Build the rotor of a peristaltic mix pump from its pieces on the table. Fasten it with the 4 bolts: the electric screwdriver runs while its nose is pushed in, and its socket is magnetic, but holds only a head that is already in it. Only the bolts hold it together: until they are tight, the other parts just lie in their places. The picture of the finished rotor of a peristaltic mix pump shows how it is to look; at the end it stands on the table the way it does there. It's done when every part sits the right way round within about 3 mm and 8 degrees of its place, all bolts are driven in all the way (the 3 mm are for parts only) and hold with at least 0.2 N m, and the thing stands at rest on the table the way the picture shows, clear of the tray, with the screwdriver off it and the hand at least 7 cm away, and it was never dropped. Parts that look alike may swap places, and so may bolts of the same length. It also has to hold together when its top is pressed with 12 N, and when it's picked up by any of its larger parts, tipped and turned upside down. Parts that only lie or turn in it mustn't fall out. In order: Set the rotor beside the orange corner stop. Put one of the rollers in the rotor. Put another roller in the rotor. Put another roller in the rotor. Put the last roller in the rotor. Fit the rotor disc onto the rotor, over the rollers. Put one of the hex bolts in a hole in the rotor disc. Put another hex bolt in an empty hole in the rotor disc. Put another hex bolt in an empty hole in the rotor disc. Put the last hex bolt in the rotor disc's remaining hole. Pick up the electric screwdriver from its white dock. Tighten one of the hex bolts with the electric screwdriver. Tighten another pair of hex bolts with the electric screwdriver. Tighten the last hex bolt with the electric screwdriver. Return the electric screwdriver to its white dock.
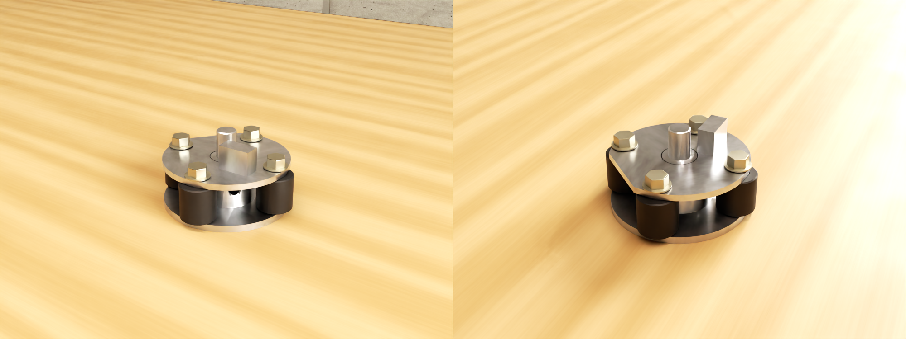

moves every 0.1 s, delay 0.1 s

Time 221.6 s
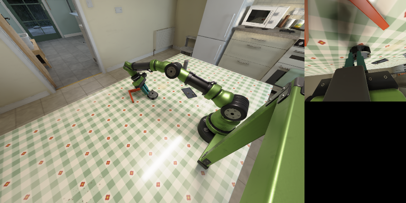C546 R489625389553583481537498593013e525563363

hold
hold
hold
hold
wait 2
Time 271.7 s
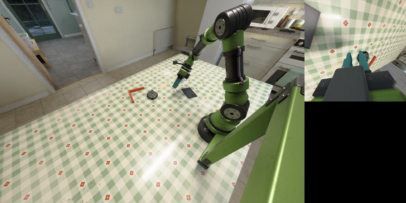C546 R539611391461587471456454423023e559513346

R523500501491508487500
R522500501491508487500
R522499501492509486500
R521499501492509486500
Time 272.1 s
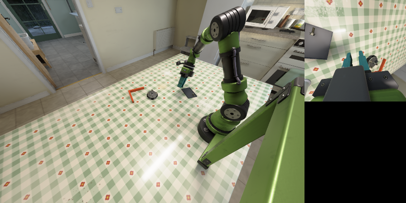C546 R549611391475589463438456435023e556515349

R522499501493508486500
R523499501493508486500
R522500500494508485500
R522501500494509485500
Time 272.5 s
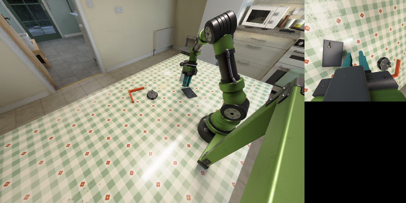C546 R559610392489589456422465449023e553518352

R522500501494509485500
R523500502495508485500
R521501501496508485500
R520501499496508485500
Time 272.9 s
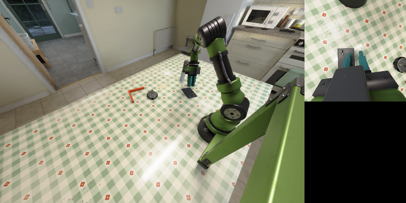C546 R568610392503587450410481462023e549523356

R518501499496506487500
R515501501497505489500
R511504501498504492500
R508508501499502495500
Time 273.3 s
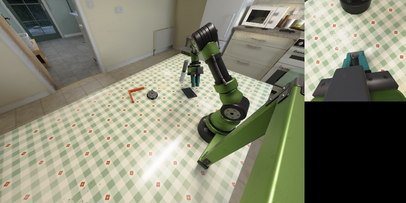C546 R576611393514583445404497471023e546527359

R504510501500501498500
R500509501
R499506500
hold
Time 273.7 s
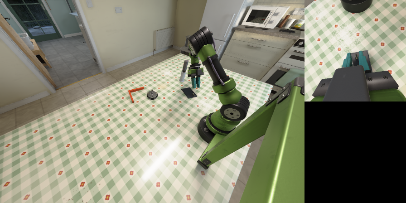C546 R577615393515582445404500473023e545530361

hold
R500500500
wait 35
R500504500
R500512500
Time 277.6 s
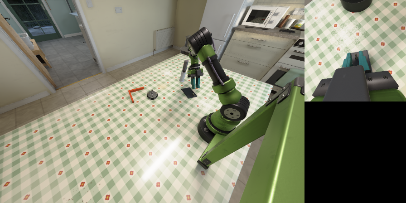C546 R577616393515582445404500473023e545530361

R500521499
R501530499
R501530499
R500522499
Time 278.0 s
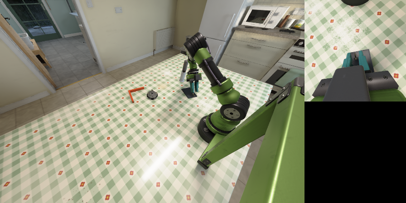C546 R577627393515582445404500473023e542537365

R500513500
R500508501
R500504501
hold
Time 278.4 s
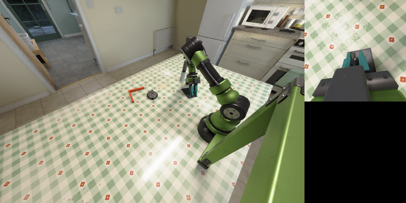C546 R577631393515582445404500473023e541539367

hold
R500500500500500500477
hold
hold
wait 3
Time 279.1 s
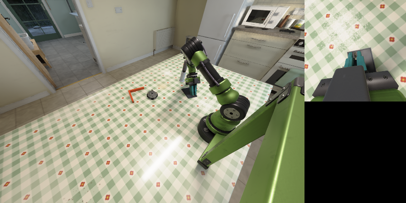C546 R577631393515582445404500473014e541539367

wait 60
R500498500
R500491499
R500483499500499500500
R498479500500497502500
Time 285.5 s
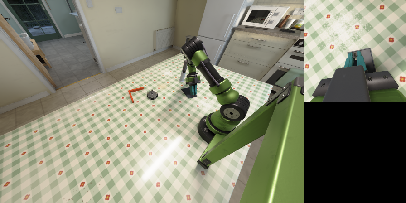C546 R577629392515582445404500473013e542537365

R496480500500495504500
R495487499500491507500
R493494499500488509500
R492498499500486510500
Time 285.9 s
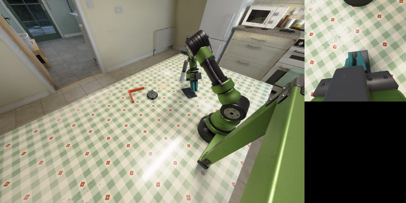C546 R575622392515583447408492462013e545530361

R492498499500485511500
R492498499501485511500
R491498499501485511500
R491498499501485510500
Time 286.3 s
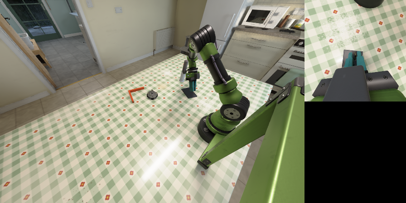C546 R572621392513586450421479443013e548526359

R492498499501485510500
R492498498501485510500
R492498498501485510500
R492498499502485510500
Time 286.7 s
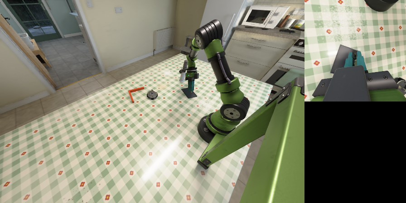C546 R568620391510588454440469426013e551522356

R492498499502484510500
R493498499501484509500
R492498500501484509500
R492498500502484509500
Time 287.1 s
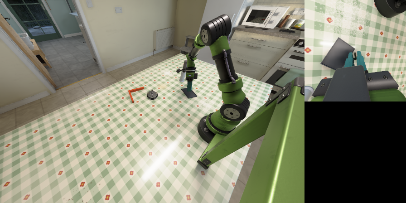C546 R565619390508590458464463414013e554519353

R492498500502484509500
R492498499502484508500
R492498499502484508500
R492499499502484508500
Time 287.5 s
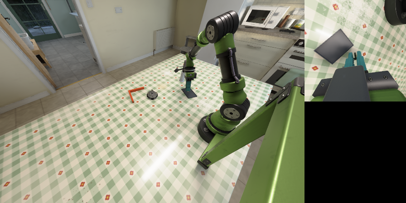C546 R561618390506592462492463408013e557516351

R492499498502484508500
R491498498502484508500
R491498499503484508500
R491499499503483507500
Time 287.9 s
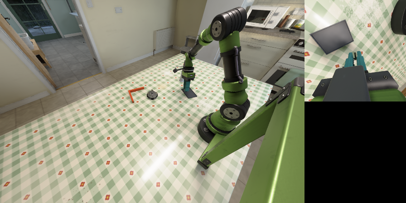C546 R558617390503594466519466408013e560513349

R492499499503483507500
R492498499502483507500
R492498500502484507500
R492499500503484506500
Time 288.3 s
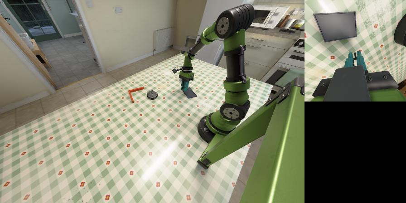C546 R554617389501596471545473415013e562512347

R492500499503483506500
R491500498503483506500
R491499499504483506500
R492499499503483506500
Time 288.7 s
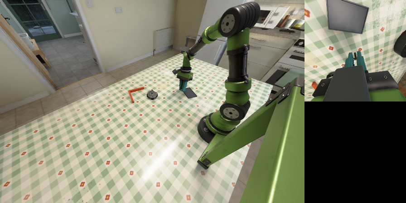C546 R550617388499597475568482428013e564510345

R492499499503483506500
R492498499504484506500
R492498499504484505500
R492498499503483505500
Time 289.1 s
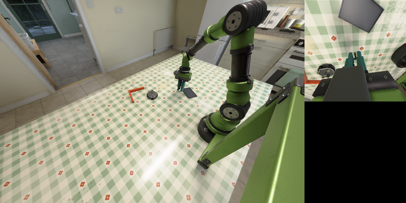C546 R547616388496598480585493447013e566509343

R493499499503483505500
R492499499504483505500
R491499499504483504500
R491500499504483504500
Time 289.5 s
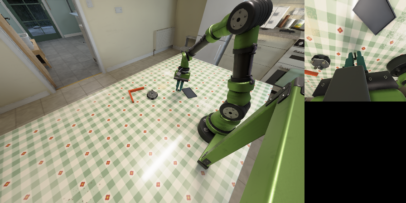C546 R543616388493598484596502471013e567508341

R492500499504483504500
R492499499505484504500
R493499499505484504500
R493499499504483503500
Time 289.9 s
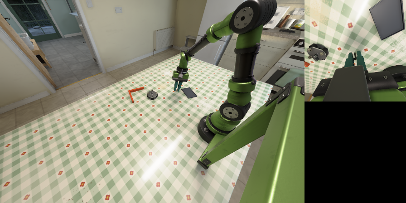C546 R540615387491599488600509496013e569507340

R493499499504483503500
R492499499504484503500
R492500499505484503500
R492500498505484502500
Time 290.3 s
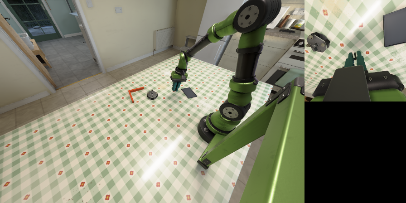C546 R536615387489599492597513522013e570507339

R492499499505484502500
R493499500504484502500
R493500499504485502500
R493500499505485502500
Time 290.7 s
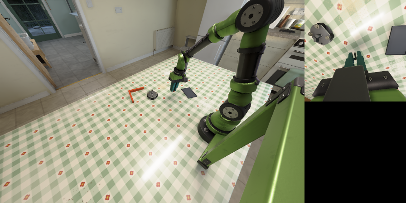C546 R533615386487599496588513546013e570506338

R492499498505485502500
R492499499505485502500
R493499499505485501500
R493499499505486501500
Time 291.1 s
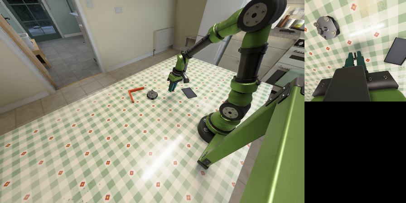C546 R530615386485599500575511565013e571506337

R493500499504486501500
R492500500504486501500
R493500500505486501500
R494499499505486501500
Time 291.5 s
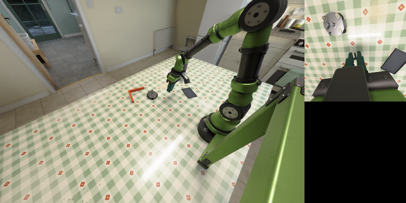C546 R527615385483598503559507581013e571506336

R494499498505487500500
R494500499505488500500
R494501500504488500500
R494501500504488500500
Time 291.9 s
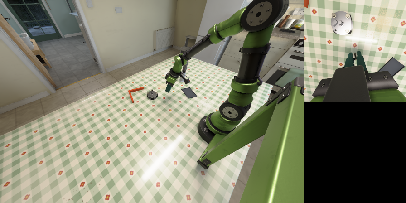C546 R524614385481598507542501591013e571506336

R494500499505488500500
R495500499505488500500
R495500499504488500500
R495501500504489500500
